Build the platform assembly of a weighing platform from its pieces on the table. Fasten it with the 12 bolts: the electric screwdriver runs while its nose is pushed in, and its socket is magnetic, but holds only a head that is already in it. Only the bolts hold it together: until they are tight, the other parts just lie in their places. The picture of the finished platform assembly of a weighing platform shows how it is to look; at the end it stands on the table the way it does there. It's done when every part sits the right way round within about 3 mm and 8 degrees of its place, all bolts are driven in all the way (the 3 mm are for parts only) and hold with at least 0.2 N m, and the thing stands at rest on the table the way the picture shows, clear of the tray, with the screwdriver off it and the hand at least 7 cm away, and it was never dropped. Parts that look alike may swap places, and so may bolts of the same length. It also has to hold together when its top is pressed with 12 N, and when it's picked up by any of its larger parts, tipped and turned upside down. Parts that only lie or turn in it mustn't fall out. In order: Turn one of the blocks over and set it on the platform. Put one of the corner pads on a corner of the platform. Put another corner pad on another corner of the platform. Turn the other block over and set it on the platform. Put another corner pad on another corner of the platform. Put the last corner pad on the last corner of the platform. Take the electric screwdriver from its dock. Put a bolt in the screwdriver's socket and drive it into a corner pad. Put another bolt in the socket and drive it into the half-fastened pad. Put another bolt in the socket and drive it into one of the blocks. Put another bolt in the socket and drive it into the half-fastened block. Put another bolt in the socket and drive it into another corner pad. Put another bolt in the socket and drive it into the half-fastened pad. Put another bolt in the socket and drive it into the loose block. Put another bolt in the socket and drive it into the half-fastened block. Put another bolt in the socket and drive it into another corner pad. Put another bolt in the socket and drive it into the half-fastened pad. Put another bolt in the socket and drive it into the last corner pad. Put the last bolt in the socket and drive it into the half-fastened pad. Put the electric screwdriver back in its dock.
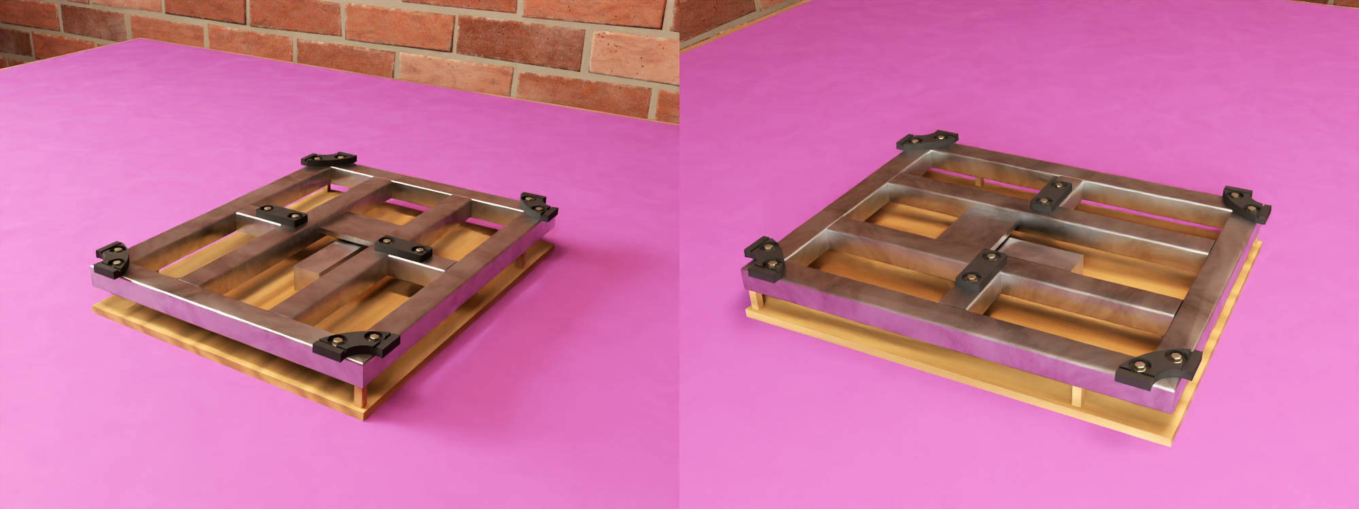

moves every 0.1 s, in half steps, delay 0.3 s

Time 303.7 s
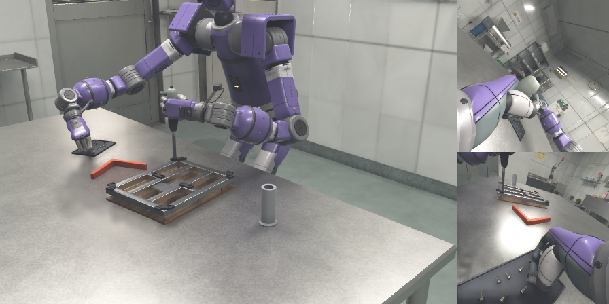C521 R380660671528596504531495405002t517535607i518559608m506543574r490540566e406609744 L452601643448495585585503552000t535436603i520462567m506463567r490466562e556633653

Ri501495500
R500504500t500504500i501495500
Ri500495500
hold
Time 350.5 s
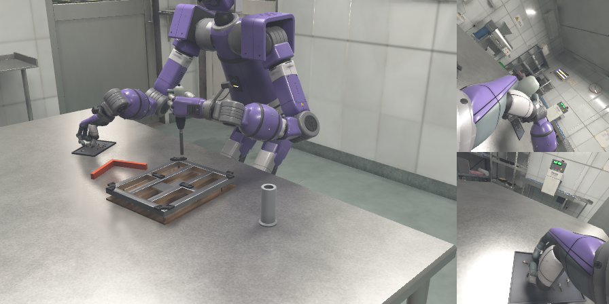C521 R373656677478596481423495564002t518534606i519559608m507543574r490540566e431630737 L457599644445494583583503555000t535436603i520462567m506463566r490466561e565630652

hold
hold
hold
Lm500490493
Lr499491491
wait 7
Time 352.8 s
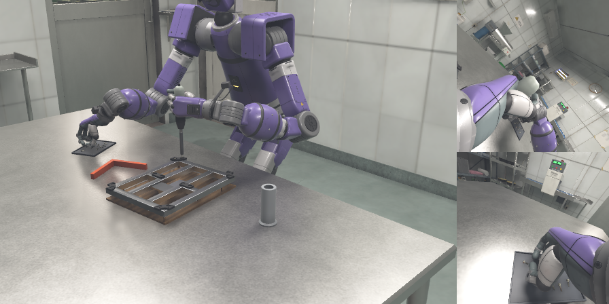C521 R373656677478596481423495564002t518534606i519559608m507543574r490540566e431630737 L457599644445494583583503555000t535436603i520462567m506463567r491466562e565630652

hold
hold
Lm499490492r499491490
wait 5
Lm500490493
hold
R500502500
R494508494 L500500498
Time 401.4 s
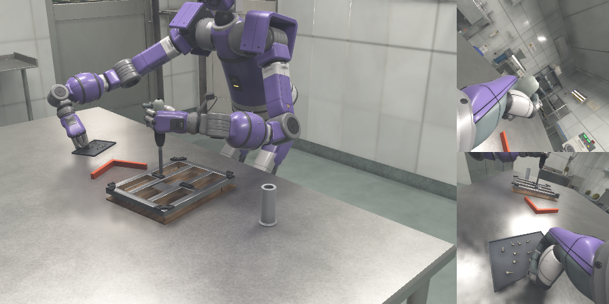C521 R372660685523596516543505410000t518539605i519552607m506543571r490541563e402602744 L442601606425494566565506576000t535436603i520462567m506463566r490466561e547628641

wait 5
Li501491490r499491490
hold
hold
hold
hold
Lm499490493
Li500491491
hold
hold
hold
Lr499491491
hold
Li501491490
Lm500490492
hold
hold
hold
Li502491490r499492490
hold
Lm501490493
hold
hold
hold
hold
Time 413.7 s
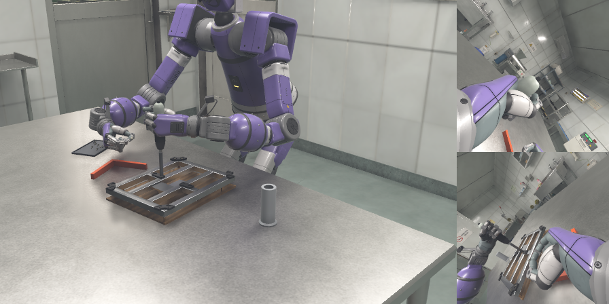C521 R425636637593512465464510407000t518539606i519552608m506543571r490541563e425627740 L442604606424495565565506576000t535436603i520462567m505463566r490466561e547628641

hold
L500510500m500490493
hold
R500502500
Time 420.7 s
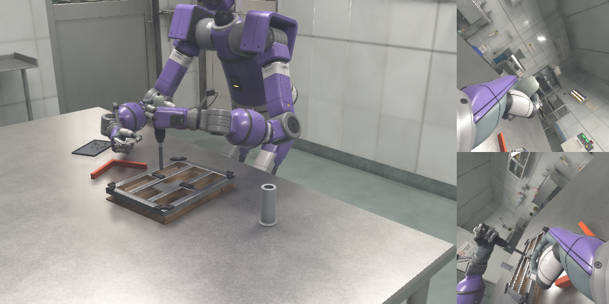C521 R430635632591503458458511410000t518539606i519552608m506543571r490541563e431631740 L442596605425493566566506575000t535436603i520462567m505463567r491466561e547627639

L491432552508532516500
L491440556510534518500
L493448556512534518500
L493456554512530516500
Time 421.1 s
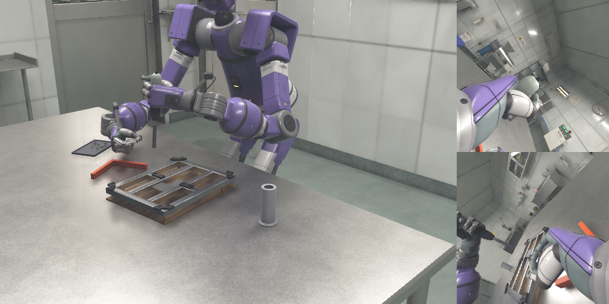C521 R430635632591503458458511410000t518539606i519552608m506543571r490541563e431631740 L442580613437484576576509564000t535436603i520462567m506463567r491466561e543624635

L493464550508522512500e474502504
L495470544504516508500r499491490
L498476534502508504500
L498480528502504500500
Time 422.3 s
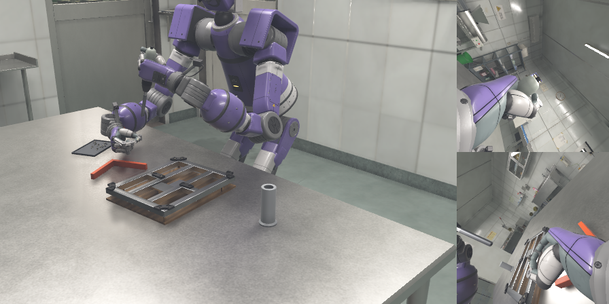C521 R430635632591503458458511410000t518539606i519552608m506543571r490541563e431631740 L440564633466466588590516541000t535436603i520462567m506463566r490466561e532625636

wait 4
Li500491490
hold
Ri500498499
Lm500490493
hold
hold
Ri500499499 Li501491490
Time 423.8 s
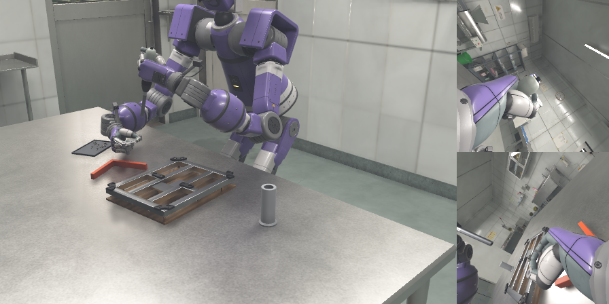C521 R430635632591503458458511410000t518539606i519552608m506543571r490541563e431631740 L440564633466466588590516541000t535436603i520462567m506463566r490466561e531625636

hold
hold
Lm499490493
hold
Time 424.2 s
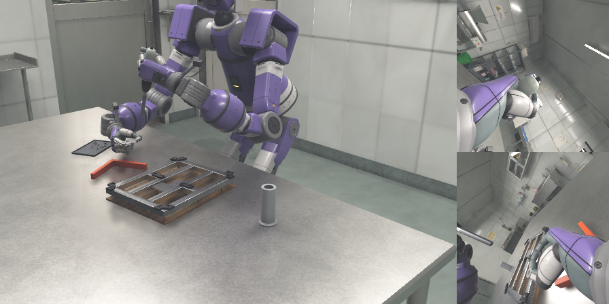C521 R430635632591503458458511410000t518539606i519552607m506543571r490541563e431631740 L440564633466466588590516541000t535436603i520462567m505463567r490466561e531625636

hold
hold
Li501491490
hold
Lm500490492
hold
Lr500491491
hold
hold
Lm501490493
hold
hold
Lr499491491
hold
hold
hold
Lm499490492
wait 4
Ri500499500 Lm500490493
hold
hold
Rt499502499
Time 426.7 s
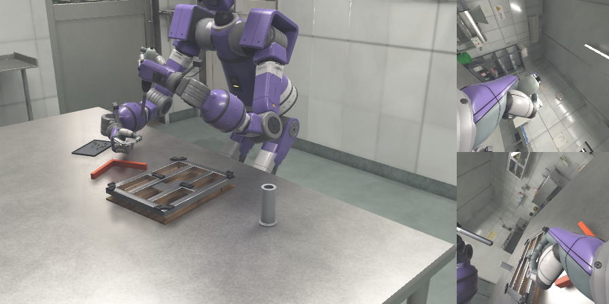C521 R430635632591503458458511410000t518539606i519552607m506543571r490541563e431631740 L440564633466466588590516541000t535436603i520462567m505463566r491466561e531625636

hold
Rt500502499
hold
hold
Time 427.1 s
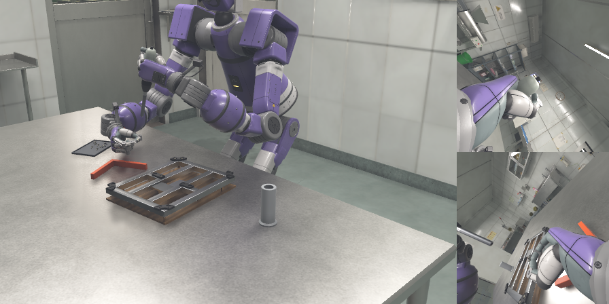C521 R430635632591503458458511410000t518539606i519552608m506543571r490541563e431631740 L440564633466466588590516541000t535436603i520462567m505463567r491466561e531625636

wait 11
Lr499491491
hold
hold
hold
Lm501490492
hold
hold
hold
hold
Lm500490492
L500500502i500491491
R500500500498502502500 L494514504500496498500
R500500500496506506500 L488532508500492498500m499490493
R500500502492514508500 L482544508502484496500
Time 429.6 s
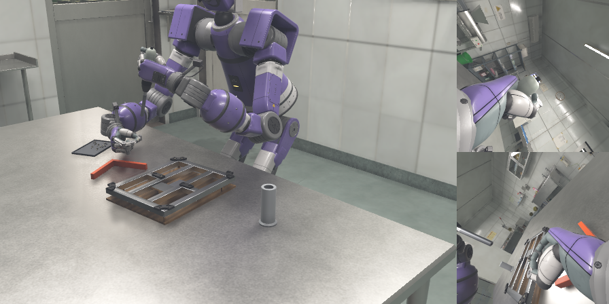C521 R430635632591503458458511410000t517539606i519552608m506543571r490541563e431631740 L440564633466466588590516541000t535436603i520462567m506463566r490466561e531625636

R500498502488520512500 L478546508504478494500i501491490
R500498502486522514500 L476546508506476494500
R502498502488520514500 L478544508506476496500
R502500502492516510500 L484538506504480496500
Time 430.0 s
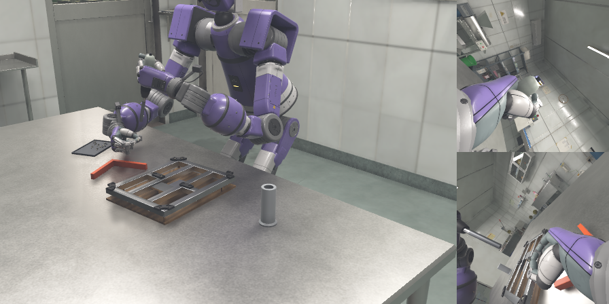C521 R430635632588505453453506412000t517539606i519552608m506543571r490541563e433632742 L438570634459466585587514547000t535436603i519462567m505463567r490466562e533628640

R500500500494510506500 L490526504500488498500i502491490
L494514502500494498500r499491490
hold
hold
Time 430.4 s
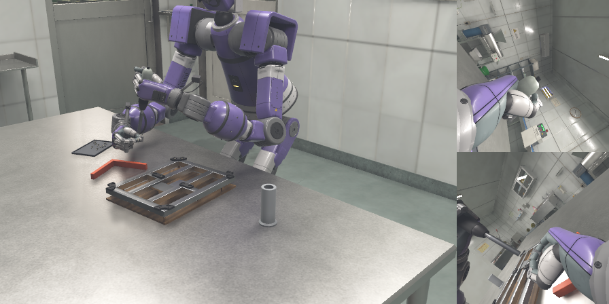C521 R430635632581509442442495419000t518539606i519552608m506543571r490541563e439635746 L433578635446464576579509561000t535436603i520462567m505463567r490466562e536633648

hold
hold
Lm501490492
hold
hold
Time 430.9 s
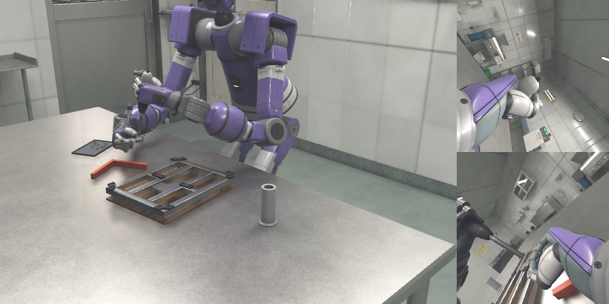C521 R430635632579509439439492421000t518539606i519552608m506543571r490541563e440636747 L432581635442464573577508564000t535436603i520462567m505463566r490466561e537633650

hold
hold
hold
hold
Lm499490492
hold
hold
Lm500490493
hold
hold
Li501491491r500491491
hold
hold
hold
hold
hold
hold
hold
hold
Lr499491491
hold
hold
hold
hold
hold
hold
hold
hold
Li501491490
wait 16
Lr499491490
hold
hold
hold
hold
Lm501490492
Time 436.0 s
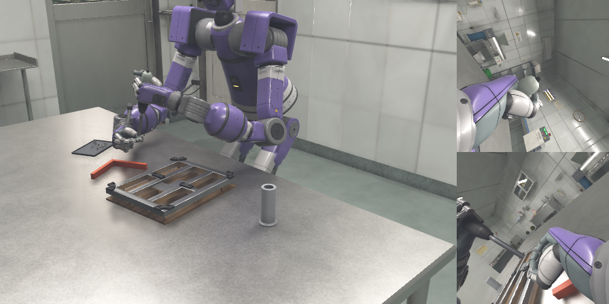C521 R430635632579509439439492421000t518539606i519552608m506543571r490541563e440636747 L432581635442464574577508564000t535436603i520462567m506463566r490466561e537633650

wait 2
Lr499491491
hold
Lm500490493
R502498500
R502492498502494496500 Lm499490493
R504486496502488490500
R502486496500490492500
R502492498500496496500
R502494500
R502496500500502500500
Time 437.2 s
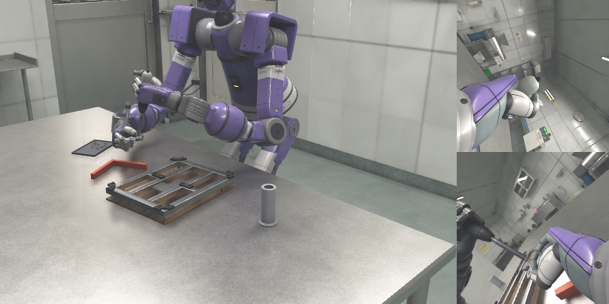C521 R430633632582507443443495418000t518539606i519552608m506543571r490541563e439635745 L432581635442464574577508564000t535436603i520462567m505463566r490466561e537633650

R502498500500506502500
R502498500498508502500
R500498500496510502500
R502498500496512502500
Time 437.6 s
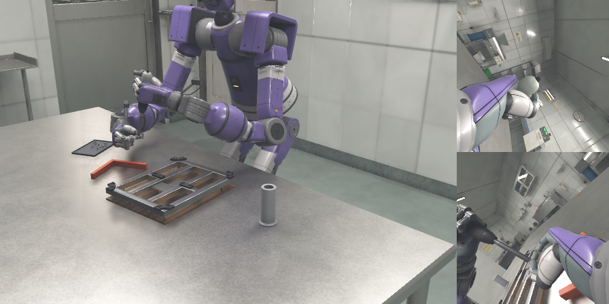C521 R431632631582505443444496418000t518539606i519552608m506543571r490541563e438635745 L432581635442464574577508564000t535436603i520462567m505463566r490466561e537633650

R502498500498512504500
R500500502498512502500
R500502502
R500504502
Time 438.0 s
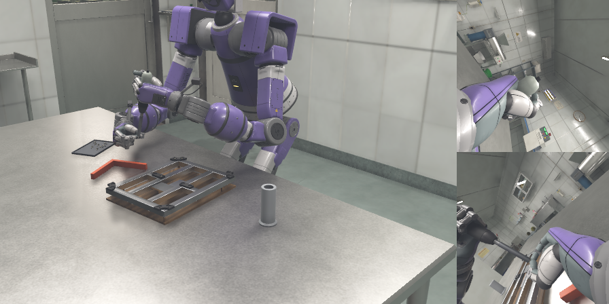C521 R431632631579506438439494421000t518539606i519552608m506543571r490541563e441636747 L432581635442464574577508564000t535436603i520462567m505463566r490466561e537633649

Ri500498499
R498506500
Lm501490492
hold
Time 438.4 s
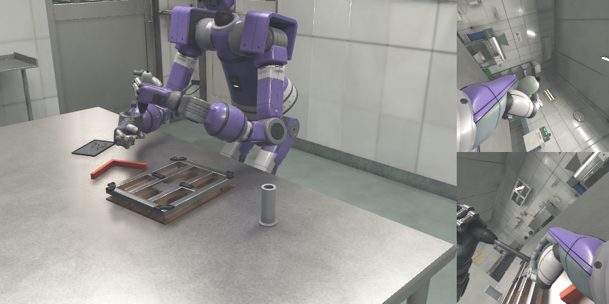C521 R431632631574506433434492425000t518539606i519552608m506543571r490541563e443637748 L432581635442464574577508564000t535436603i520462567m505463566r490466561e537633650

hold
hold
hold
Li502491491
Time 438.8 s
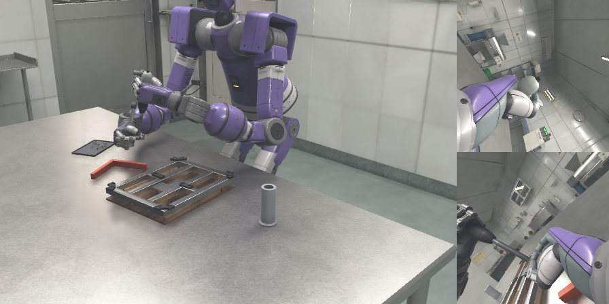C521 R430633631574506433434492425000t518539606i519552608m506543571r490541563e443637748 L432581635442464573577508564000t535436603i520462567m506463566r490466561e536633650

Lm500490493
Lr500491491
Lm499490493
hold
hold
hold
hold
Li501491490
Lr499491491
hold
hold
hold
hold
hold
hold
Lm500490492
Li501491490
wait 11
Lm501490493
hold
hold
Lr499491490
hold
Lm500490492
hold
Lm499490492
hold
hold
hold
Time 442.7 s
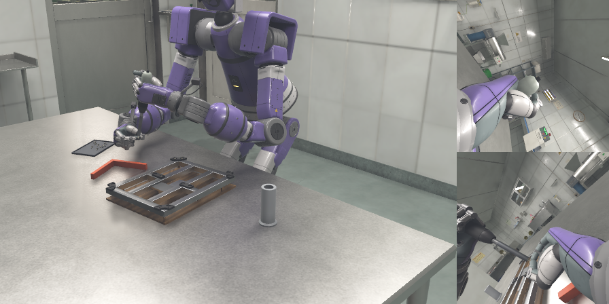C521 R430633631574506433434492425000t518539606i519552608m506543571r490541563e443637748 L432581635442464574577508564000t535436603i520462567m505463566r490466561e536633650

hold
Lm500490493
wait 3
Rt500501499i500499499
Rt500501500 Li501491491
Rt500499500i500501500
hold
Rt500498500i500502500
Rt500495500i499507500m500500501r500500501
Rt500497500m500500502r500499502 Lr499491491
Rm500500502r500499502
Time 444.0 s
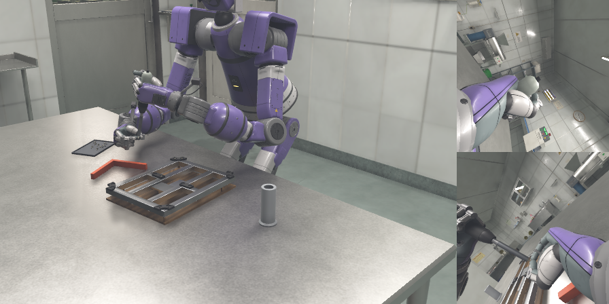C521 R430633631574506433434492425000t518538606i519552608m506543571r490541563e443637748 L432581635442464574577508564000t535436603i520462567m505463566r490466561e536633650

R500500502m500500502r500499502
R490500510500500502500m500500502 L506496494
R476500522 L512490484
R462500535504494504500 L514492476498500498500
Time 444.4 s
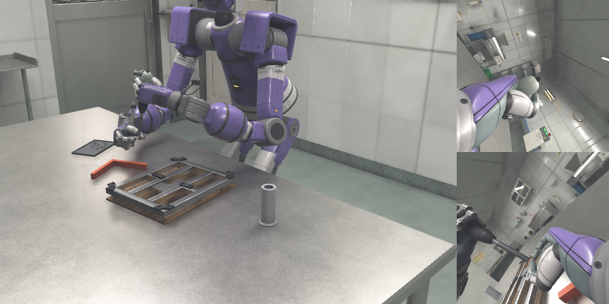C521 R430633631574506433434492425001t518535606i518559608m506543572r490540565e443637748 L432581635442464574577508564000t535436603i520462567m505463566r490466561e537633650

R453502541510486510500 L512498472
R441506545514474520500 L510504468496498496500
R437510549520464526500 L508506468494498494500
R435510549522460534500 L506510466494496494500
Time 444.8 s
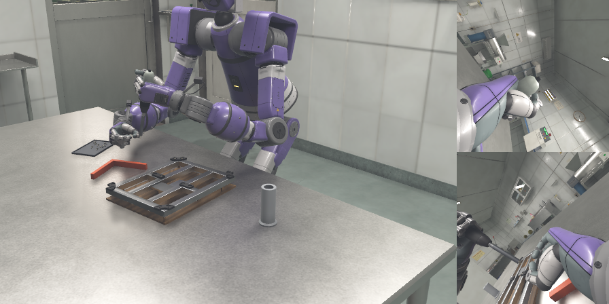C521 R425633637576509436436492423001t518535606i518559608m506543574r490540566e441636751 L434580631442465574577507564000t535436603i520462567m505463567r490466561e537632648

R437510549521458538500 L506512466492496492500
R437510549517458540500 L504514466490494490500
R437512547515456540500 L504514466490494490500
R439514547511456542500 L504516470490494488500
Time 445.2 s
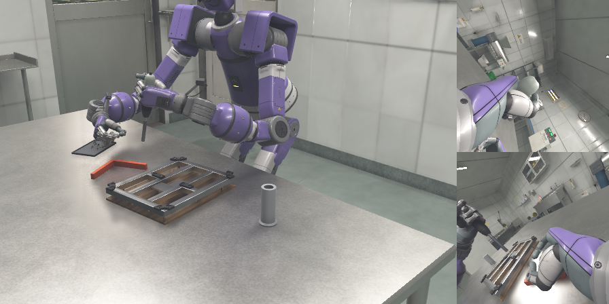C521 R413636647585531456456493410001t518535606i518559608m506543574r490540566e424627751 L436582625440469574576507565000t535436603i520462567m505463567r490466561e539631644

R441514547507456542500 L502516472490494488500
R441516549505456544500 L502518476490494488500
R443516549501458544500 L502518480490494488500
R447518549497458544500 L502518482492494488500
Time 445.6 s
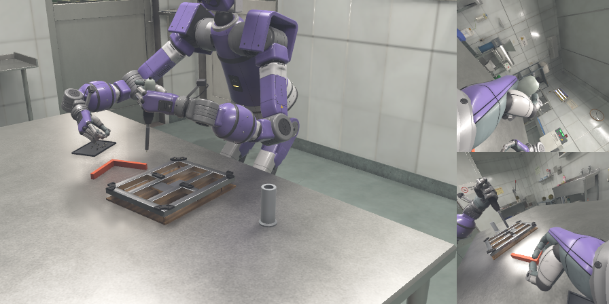C521 R398640660578562492493495400001t518535606i518559608m506543574r490540566e410614744 L436586617434480573573506568000t535436603i520462567m505463567r490466561e541628640

R451520547493456542500 L502518486492494490500m501490492
R455522545491456542500 L502520488494496492500
R463524539489460538500 L502520492494496494500
R468526532488468530500 L502520494
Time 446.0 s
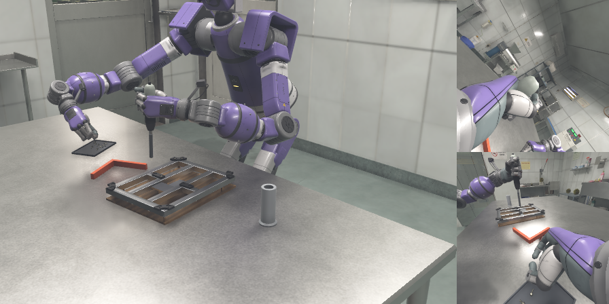C521 R385645672553584512527497404001t518535606i518559608m506543574r490540566e403604738 L436591612430490571571504571000t535436603i520462567m505463567r490466561e543626637

R478528522490478520500 L500518498498498496500
R486530514494488510500 L500522498
R494526506498496504500 L500522498m499490492
R498518500 L500516500
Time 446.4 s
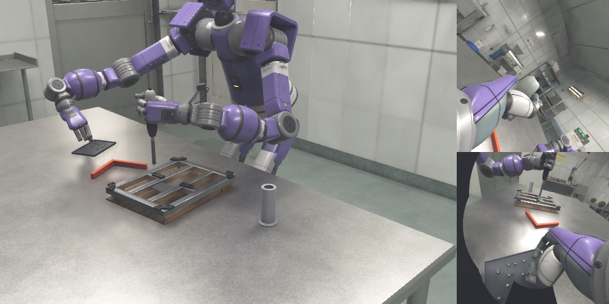C521 R376651680527595515552499414001t518535606i518559608m506543574r490540566e401600739 L436595610428494569569504572000t535436603i520462567m506463566r490466561e544625637

hold
R502500500
hold
Lm500490493
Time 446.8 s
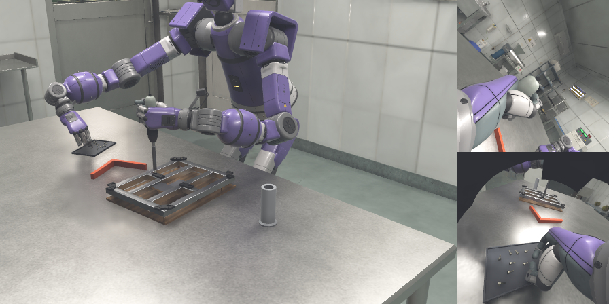C521 R374656681523596515555500416001t518535606i518559608m506543574r490540566e402601739 L436599610428495569569503573000t535436603i520462567m505463566r490466561e544627639

hold
Li501491490r500491490
hold
hold
hold
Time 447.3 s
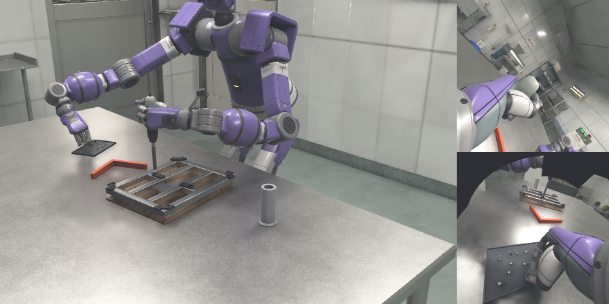C521 R374656681523596515554500416001t518535606i518559608m506543574r490540566e402601739 L436599610428495569569503573000t535436603i520462567m505463567r490466561e544627639

hold
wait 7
Lr499491491
hold
hold
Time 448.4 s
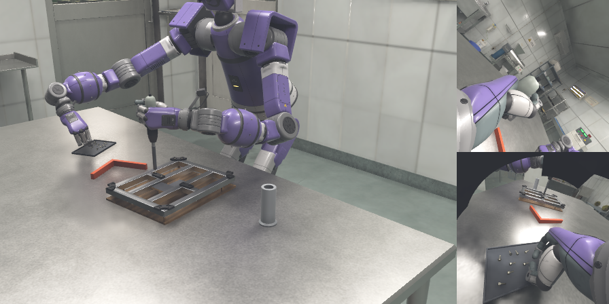C521 R374656681523596515554500416001t518535606i518559608m506543574r490540566e402601739 L436599610428495569569503573000t535436603i520462567m505463567r491466561e544627639

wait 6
Lm501490492
hold
hold
hold
Lm500490492
hold
hold
hold
Lm499490492
hold
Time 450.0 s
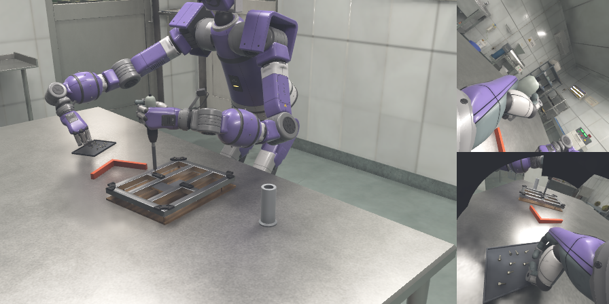C521 R374656681523596515554500416001t518535606i518559608m506543574r490540566e402601739 L436599610428495569569503573000t535436603i520462567m506463566r491466561e544627639

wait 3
Lm500490493
R502504502 L500500498
R510510508
R512514512 L500502498
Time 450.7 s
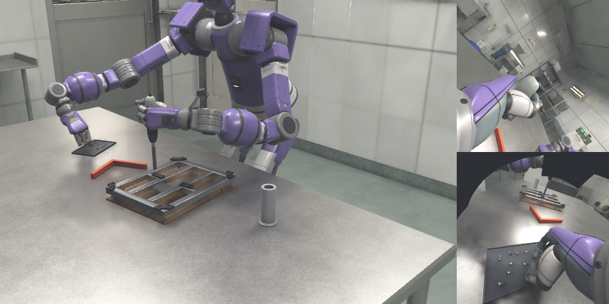C521 R374656681523596515554500416001t518535606i518559608m506543574r490540566e402601739 L436599610428495569569503573000t535436603i520462567m505463566r491466561e544627639

R508514508 L500502498
R502514502 L500504498
R500512500 L500504500r499492490
R498508500 L500504500
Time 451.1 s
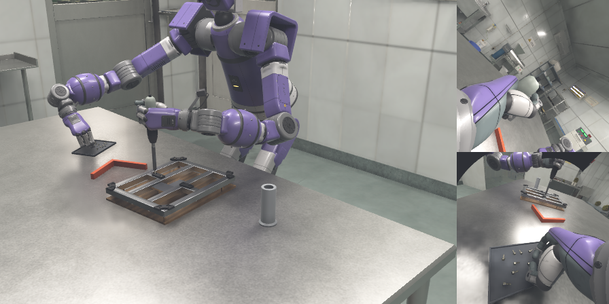C521 R376658682523596515554500416001t518535606i518559608m506543574r490540566e403603741 L436600610428495569569504573000t535436603i520462567m505463567r491466561e544627639

L500504502
L498504500
L498504500
hold
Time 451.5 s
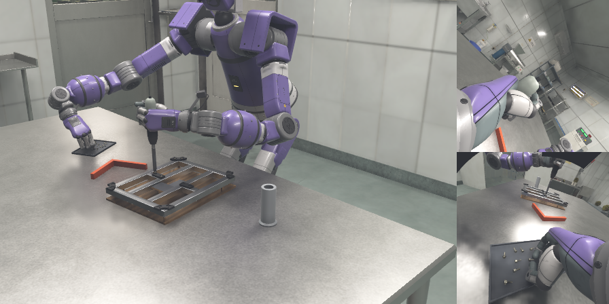C521 R376660682523596515554500416001t518535606i518559608m506543574r490540566e403604741 L436601610428495569569504573000t535436603i520462567m505463566r490466561e544627639

Rt499499500
Rt499504500i500495500 Li502491491
hold
hold
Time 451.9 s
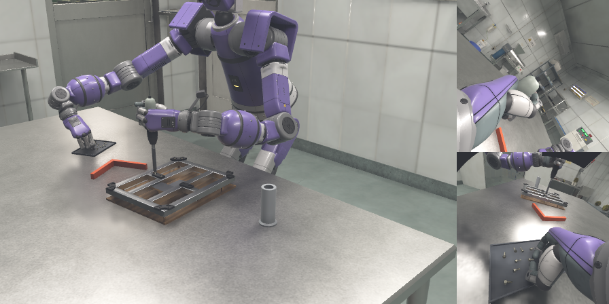C521 R376660682523596515554500416001t518535606i518559608m506543574r490540566e403604741 L436601610428495569569504573000t535436603i520462567m505463566r490466561e544627639

Ri500495500 Lr499491491
hold
Rt500502501i500497500
Rt500499500i500499500
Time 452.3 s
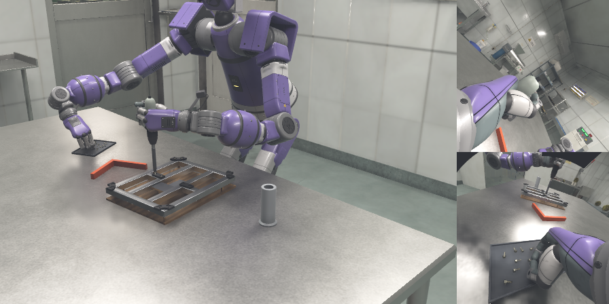C521 R376660682523596514554500416000t517539606i519555608m506543574r490540566e403604741 L436601610428495569569504573000t535436603i521462567m505463566r490466561e544627639

Rt500500499i500499499m500501499r500501499 Li501491490
Rt500501499i500498499m500500498r500501498
Rm500500497
Rr500500498
